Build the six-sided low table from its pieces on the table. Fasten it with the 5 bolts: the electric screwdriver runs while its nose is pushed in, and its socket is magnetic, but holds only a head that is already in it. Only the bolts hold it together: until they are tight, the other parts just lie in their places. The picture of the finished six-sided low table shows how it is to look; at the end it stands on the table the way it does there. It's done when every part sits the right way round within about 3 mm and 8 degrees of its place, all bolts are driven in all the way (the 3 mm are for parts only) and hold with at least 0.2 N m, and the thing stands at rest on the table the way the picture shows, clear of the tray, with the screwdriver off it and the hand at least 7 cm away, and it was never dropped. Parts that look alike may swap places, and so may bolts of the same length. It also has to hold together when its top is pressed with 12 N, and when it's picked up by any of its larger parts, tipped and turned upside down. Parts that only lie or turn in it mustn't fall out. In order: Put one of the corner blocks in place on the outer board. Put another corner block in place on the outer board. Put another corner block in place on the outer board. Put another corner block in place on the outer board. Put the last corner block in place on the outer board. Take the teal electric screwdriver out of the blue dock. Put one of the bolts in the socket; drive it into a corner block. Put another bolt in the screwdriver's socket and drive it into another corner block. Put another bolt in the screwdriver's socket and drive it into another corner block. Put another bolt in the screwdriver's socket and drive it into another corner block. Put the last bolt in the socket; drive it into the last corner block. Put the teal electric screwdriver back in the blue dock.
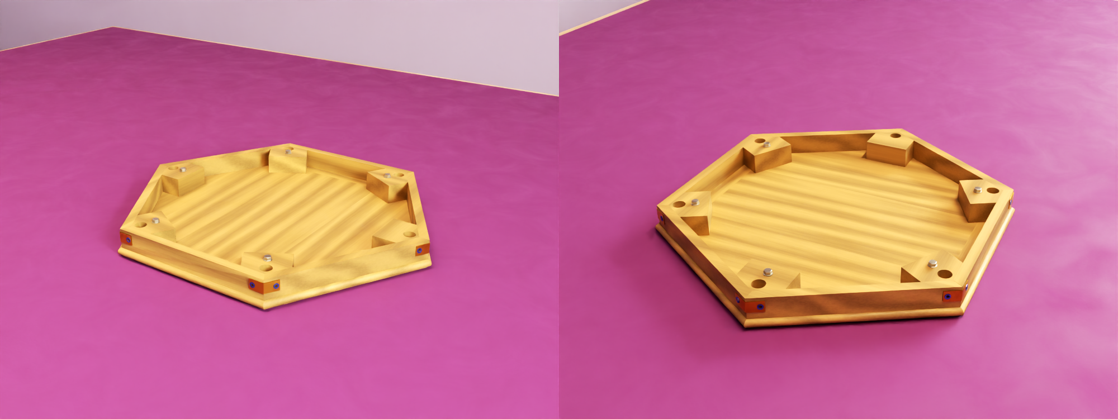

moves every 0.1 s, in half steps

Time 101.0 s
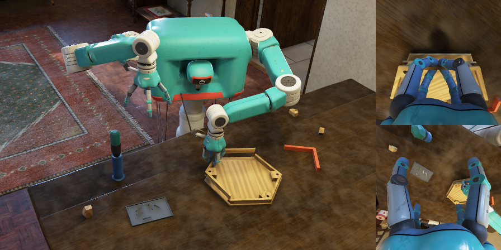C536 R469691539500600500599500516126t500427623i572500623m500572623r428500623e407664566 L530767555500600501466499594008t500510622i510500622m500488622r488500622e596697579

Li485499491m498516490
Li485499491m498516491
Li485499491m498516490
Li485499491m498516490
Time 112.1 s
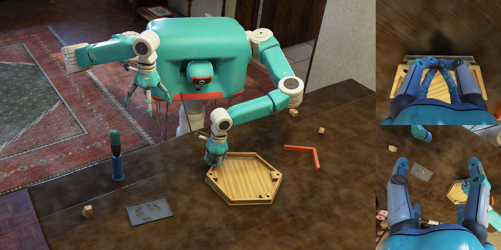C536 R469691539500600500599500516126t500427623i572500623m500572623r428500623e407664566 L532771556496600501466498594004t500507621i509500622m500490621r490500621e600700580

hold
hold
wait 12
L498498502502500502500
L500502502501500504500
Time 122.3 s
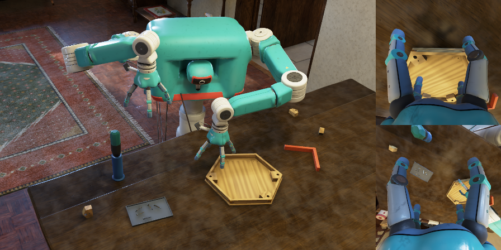C536 R469691539500600500599500516126t500427623i572500623m500572623r428500623e407664566 L532759555496600501466498594122t500568625i584500618m500433625r416500618e601693579

Li508500494r491500494
Li504500497
L507496507500492500500t500493500i508500493m500505499r494500494
L533496520502472500500t500488500m500511500
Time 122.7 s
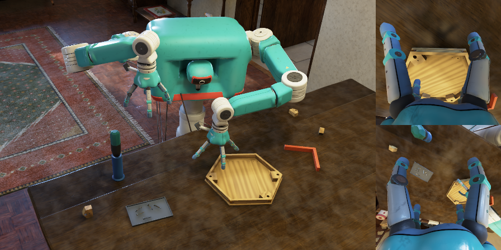C536 R469691539500600500599500516126t500427623i572500623m500572623r428500623e407664566 L533759556496600501464498593126t500571624i591500613m500429624r408500612e602693580

L560496532502448500500t500488500m500511500
L578498541502432500500t500491499m500510499
L588500547504422499500t500494499m500510499
L589496549504418499500t500495500i503500497m500510500r499500500
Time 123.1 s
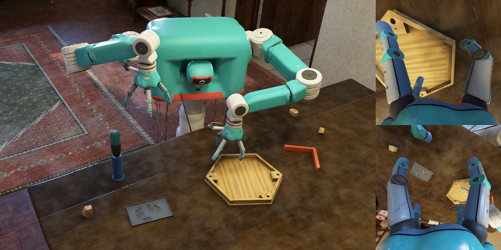C536 R469691539500600500599500516126t500427623i572500623m500572623r428500623e407664566 L549759564496600501425497566101t500558623i593500611m500443623r404500608e619693586

L589494549504418499500t500495500m500512500
L592496547504418499500t500494500m500512500
L592498547502418498500t500493500m500512500
L592498547502418498500t500492500m500512500e575484575
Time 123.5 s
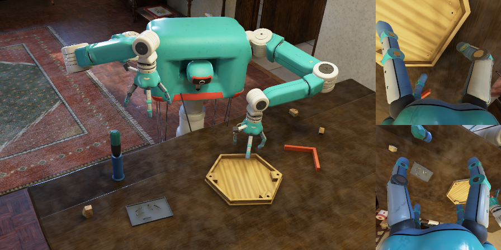C536 R469691539500600500599500516126t500427623i572500623m500572623r428500623e407664566 L569759574496600501400496509081t500551623i593500612m500456623r403500608e637692600

L588498547502418498500t500492500m500512500
L588498547502418498500t500492500m500512500
L592498547504418499500t500492500m500512500
L592496545502420498500t500488500m500512500
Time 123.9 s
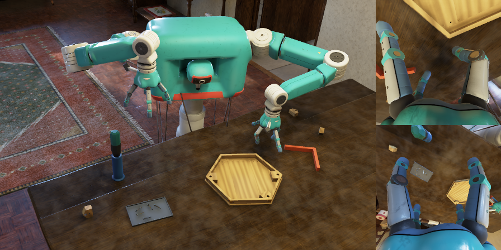C536 R469691539500600500599500516126t500427623i572500623m500572623r428500623e407664566 L589759584497600500414498448058t500541623i593500612m500469623r403500608e652688619

L590496545502420498500t500488500m500511500
L590496545502418498500t500488500m500506500
L590498545502418498500t500488500m500504500
L590498545502418500500t500498499m500505498
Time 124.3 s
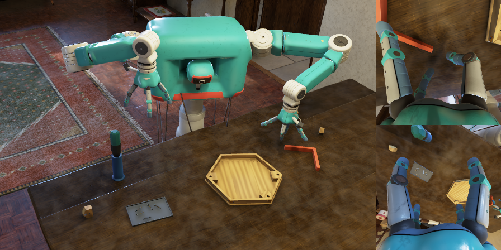C536 R469691539500600500599500516126t500427623i572500623m500572623r428500623e407664566 L609759594498600500461500408035t500527623i593500612m500479623r403500608e659679641

L588498547500420500500t500490496i502500498m500518492r502500502
L589498549500420498500t500482491i499500500m500528483r504500504
L589498549502420498500t500478489i497500502m500529480r507500505
L592496547502420498500t500486492i496500503m500517488r506500505
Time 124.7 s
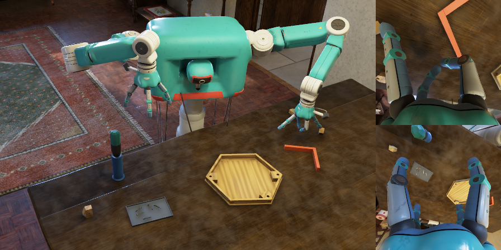C536 R469691539500600500599500516126t500427623i572500623m500572623r428500623e407664566 L629760605498600500523500403000t500511616i589500614m500501611r407500612e659668659

L592496547500420498500t500509507i504500497m500479512r497500497
L592498547500420498500r494500495
L588498547500422498500
L580496543500428498500e485480532
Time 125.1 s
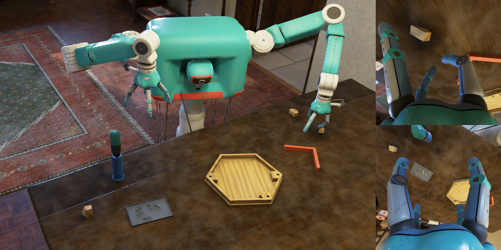C536 R469691539500600500599500516126t500427623i572500623m500572623r428500623e407664566 L649760615500600500575500433021t500519623i592500613m500484622r405500609e655658669

L571494536500436500500i503500497
L556494527500450500500i503500497
L541496523502464498500i503500497
L518498511500482500500i502500498
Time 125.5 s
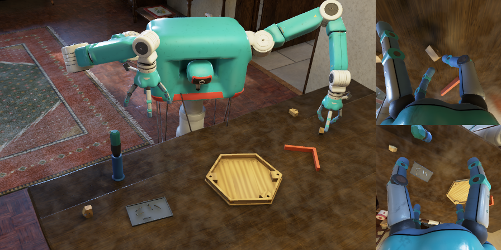C536 R469691539500600500599500516126t500427623i572500623m500572623r428500623e407664566 L662759621500600500595500468025t500519623i592500612m500481623r404500608e653656673

hold
Li502500498
L500496500i502500498
hold
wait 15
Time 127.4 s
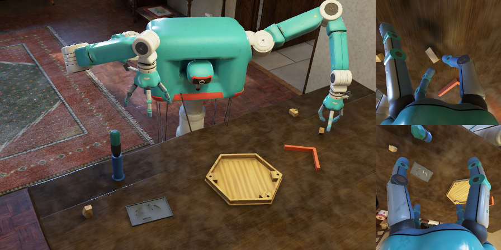C536 R469691539500600500599500516126t500427623i572500623m500572623r428500623e407664566 L662759621500600500595500470025t500519623i590500614m500481623r404500608e653656673

hold
hold
hold
hold
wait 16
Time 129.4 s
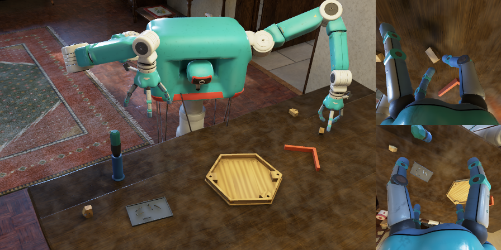C536 R469691539500600500599500516126t500427623i572500623m500572623r428500623e407664566 L662759621500600500595500470025t500519623i590500614m500481623r404500608e653656673

hold
hold
hold
hold
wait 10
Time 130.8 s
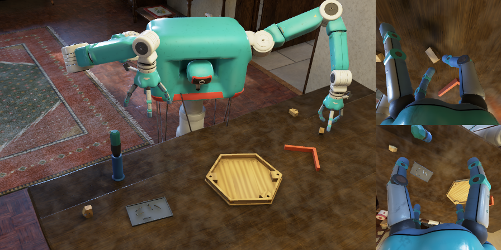C536 R469691539500600500599500516126t500427623i572500623m500572623r428500623e407664566 L662759621500600500595500470025t500519623i590500614m500481623r404500608e653656673

hold
hold
hold
hold
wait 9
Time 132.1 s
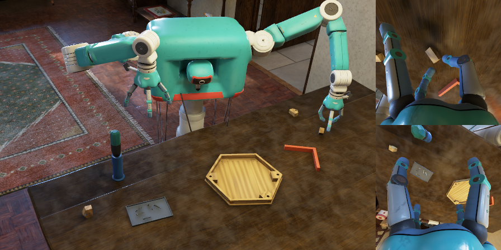C536 R469691539500600500599500516126t500427623i572500623m500572623r428500623e407664566 L662759621500600500595500470025t500519623i590500614m500481623r404500608e653656673

hold
hold
hold
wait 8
L491510503
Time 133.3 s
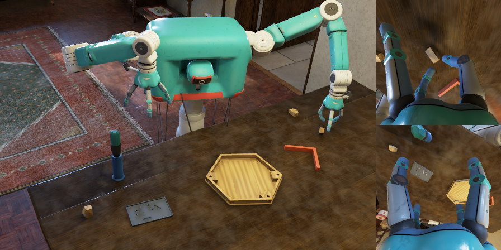C536 R469691539500600500599500516126t500427623i572500623m500572623r428500623e407664566 L662759621500600500595500470025t500519623i590500614m500481623r404500608e653656673

L481528503500504498500
L479538503
L486536502500502500500
L491530503
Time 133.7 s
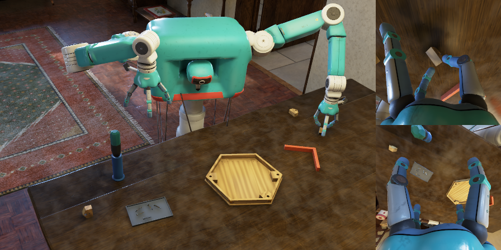C536 R469691539500600500599500516126t500427623i572500623m500572623r428500623e407664566 L659767622500600500595500468025t500519623i590500614m500481623r404500608e655660670

L498526502
L498516502
L493504503
L489498504498500489500
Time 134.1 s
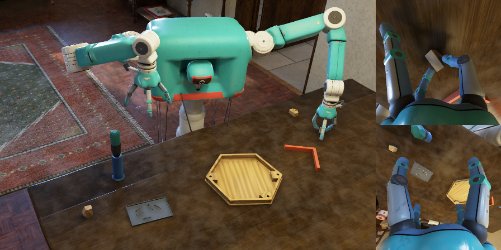C536 R469691539500600500599500516126t500427623i572500623m500572623r428500623e407664566 L658771622500600500595500468025t500519623i590500614m500481623r404500608e656662668

L485496508494502475500
L483496507489500468500
L483498507487500466500
L483500507487500466500
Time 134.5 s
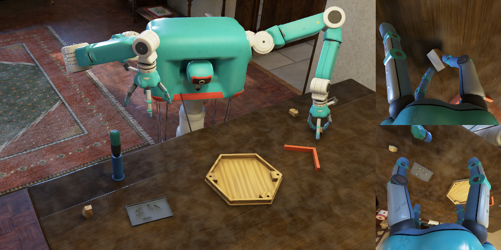C536 R469691539500600500599500516126t500427623i572500623m500572623r428500623e407664566 L655772623522597494592477468025t500520623i590500614m500481623r404500608e656662669

L483500505487500466500
L485500506487500466500
L487502504487500466500
L489502502490500476500
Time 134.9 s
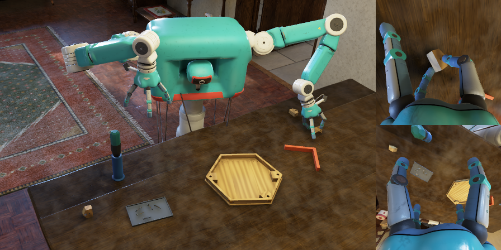C536 R469691539500600500599500516126t500427623i572500623m500572623r428500623e407664566 L652772624546587485582451471025t500520623i590500614m500481623r404500608e658669665

Lt500501500m500499500
L502498500502500502500t500506500m500494500
L506500499504500511500t500501500m500499500
L508502499509500522500t500506500m500493500
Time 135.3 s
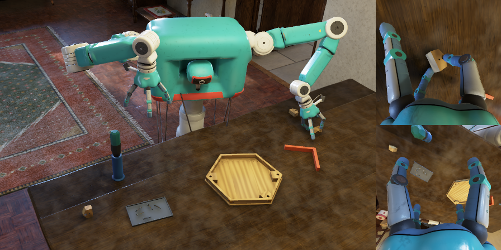C536 R469691539500600500599500516126t500427623i572500623m500572623r428500623e407664566 L652773624547587485582451471032t500523623i590500614m500478623r404500608e659669665

L506504499513500534500t500501500m500499500
L504502499512500538500t500508500m500492500
L504502499511500534500t500501500m500499500
L504502499509500530500t500508500m500492500
